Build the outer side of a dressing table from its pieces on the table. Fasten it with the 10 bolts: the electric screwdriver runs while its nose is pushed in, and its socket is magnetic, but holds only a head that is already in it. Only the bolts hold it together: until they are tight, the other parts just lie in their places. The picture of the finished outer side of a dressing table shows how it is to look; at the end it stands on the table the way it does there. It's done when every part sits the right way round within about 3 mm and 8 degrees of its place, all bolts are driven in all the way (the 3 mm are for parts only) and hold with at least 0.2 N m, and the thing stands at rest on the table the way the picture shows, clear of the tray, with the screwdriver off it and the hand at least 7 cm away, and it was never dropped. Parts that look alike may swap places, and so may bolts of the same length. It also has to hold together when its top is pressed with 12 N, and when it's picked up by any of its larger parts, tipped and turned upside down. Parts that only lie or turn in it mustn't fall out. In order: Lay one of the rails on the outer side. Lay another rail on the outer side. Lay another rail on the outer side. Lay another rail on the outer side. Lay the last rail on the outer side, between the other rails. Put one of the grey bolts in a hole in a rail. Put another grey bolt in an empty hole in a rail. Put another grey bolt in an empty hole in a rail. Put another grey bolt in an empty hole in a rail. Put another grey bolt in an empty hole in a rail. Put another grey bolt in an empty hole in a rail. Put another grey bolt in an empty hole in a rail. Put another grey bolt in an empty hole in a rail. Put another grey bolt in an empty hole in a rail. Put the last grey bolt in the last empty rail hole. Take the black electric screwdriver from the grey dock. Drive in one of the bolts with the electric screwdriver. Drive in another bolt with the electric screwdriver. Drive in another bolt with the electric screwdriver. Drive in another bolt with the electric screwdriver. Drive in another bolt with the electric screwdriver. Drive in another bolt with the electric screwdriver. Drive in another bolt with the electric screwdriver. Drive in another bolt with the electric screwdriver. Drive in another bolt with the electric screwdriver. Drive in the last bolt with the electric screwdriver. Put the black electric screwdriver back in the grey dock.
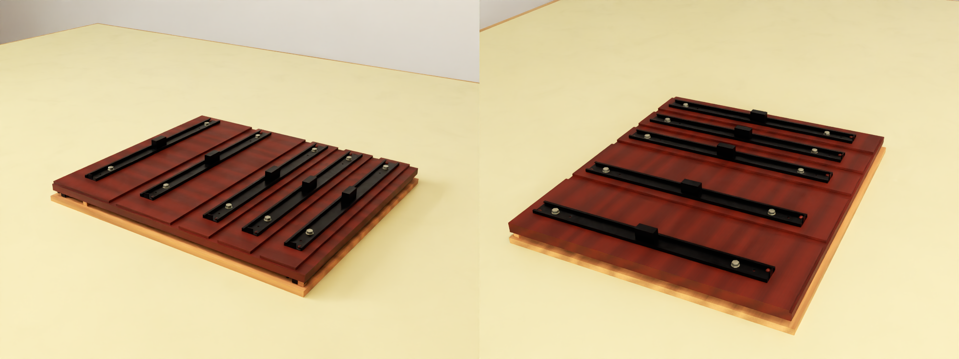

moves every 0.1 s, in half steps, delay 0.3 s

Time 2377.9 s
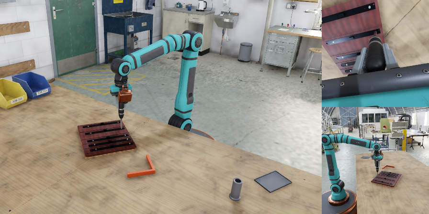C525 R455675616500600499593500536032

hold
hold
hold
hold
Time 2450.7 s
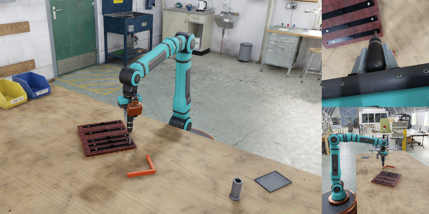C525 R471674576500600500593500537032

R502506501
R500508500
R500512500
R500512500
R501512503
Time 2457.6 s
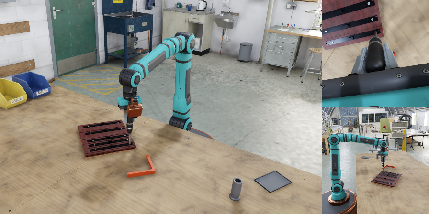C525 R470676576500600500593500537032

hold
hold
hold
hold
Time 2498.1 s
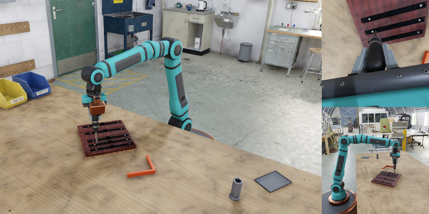C525 R428672571500600499593500537032

hold
R498500499
R502500501
R501502503
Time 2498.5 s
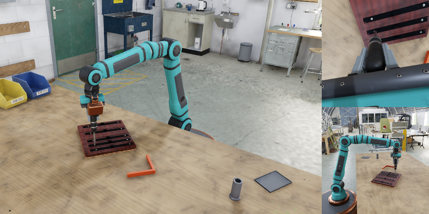C525 R426673570500600499593500537032

R501502503
R502502501
R502504501
R502506501
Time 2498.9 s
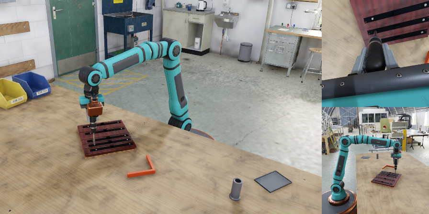C525 R425674570500600499593500537032

R501506503
R501506503
hold
hold
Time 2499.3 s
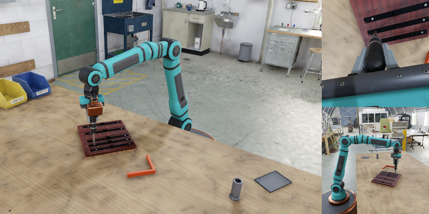C525 R425674570500600499593500537032

R502506501
R504508501
R504512501
R504512501
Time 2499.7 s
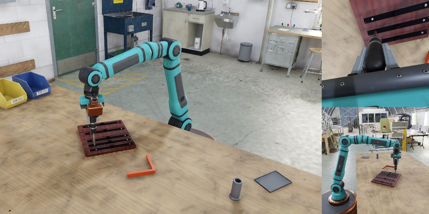C525 R425674570500600499593500537032

R502512501502500501500
R502512501
hold
hold
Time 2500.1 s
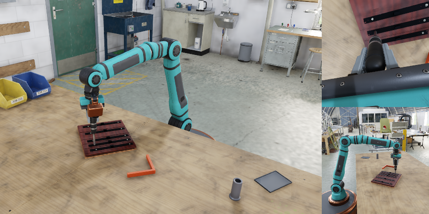C525 R425675570500600499593501537032

hold
hold
hold
hold
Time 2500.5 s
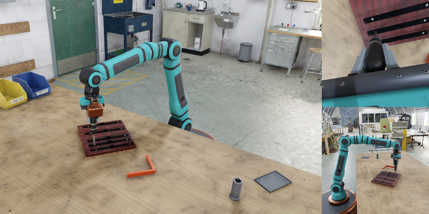C525 R425675570500600499593501537032

hold
hold
hold
hold
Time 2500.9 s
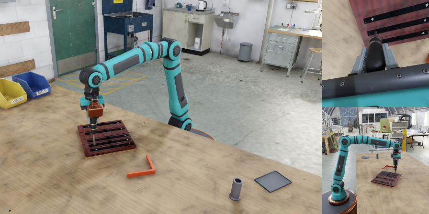C525 R425676570500600499593501537032

hold
hold
hold
hold
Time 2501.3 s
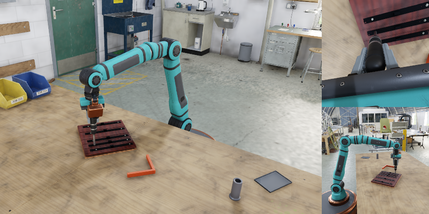C525 R425676570500600499593501537032

hold
hold
hold
hold
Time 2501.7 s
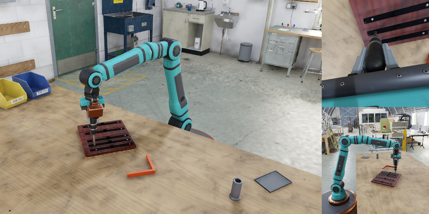C525 R425676570500600499593501537032

hold
hold
hold
hold
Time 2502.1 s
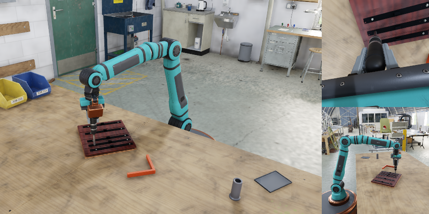C525 R425676570500600499593501537032

hold
hold
hold
hold
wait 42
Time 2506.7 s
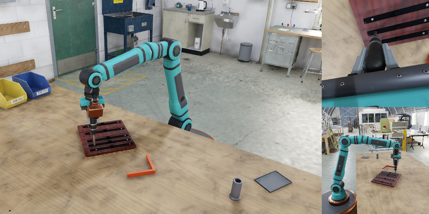C525 R425676570500600499593501537032

hold
hold
hold
hold
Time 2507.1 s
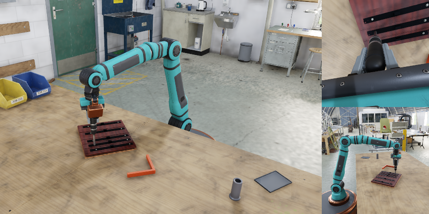C525 R425676570500600499593501537032

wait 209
R501492503
R501470503
R520448493
R550432477
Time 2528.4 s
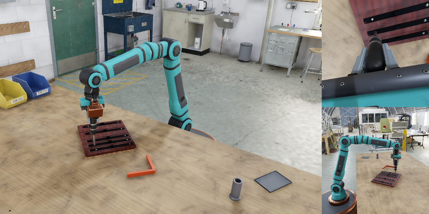C525 R425676570500600499593501537032

R585428458
R605440447
R615454442498502499500
R618464441
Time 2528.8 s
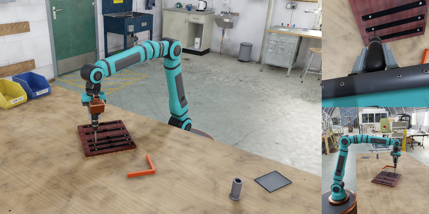C525 R428670569500600500593500537032

R621468442
R625470441500502500500
R629468442
R631468443
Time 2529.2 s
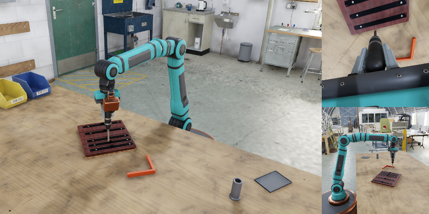C525 R448661558499600500593501536032

R626466443499502497500
R622468441
R618472441499502497500
R617474443
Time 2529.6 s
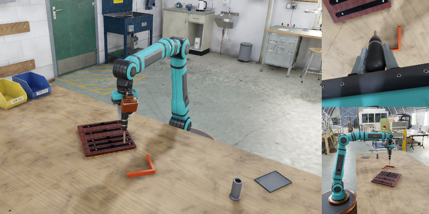C525 R469656548499600500594501535032

R619476443498502499500
R622474444
R624472445
R621470446501502498500
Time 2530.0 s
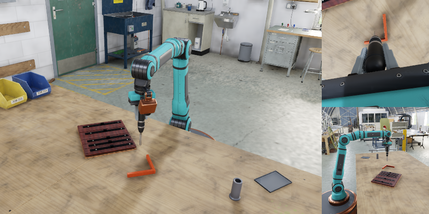C525 R489652538499600500594501534032

R619470445
R618470442
R618470442498502499500
R618474440498502499500
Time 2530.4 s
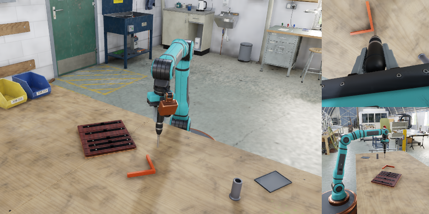C525 R510648529499600500594501533032

R620478440
R623476443499502497500
R625474443
R625470443
